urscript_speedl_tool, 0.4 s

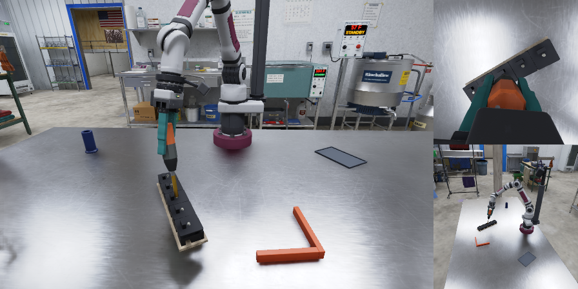R -128 221 488, -13 97 -21, 22 23 95, 33. Camera 1137, 0 40 92, 100 1 0

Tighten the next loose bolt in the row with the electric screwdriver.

speedl(in_tool([0.016, 0.027, 0.006, 0.19, -0.17, 0.05]), a=5)
rq_move(255)
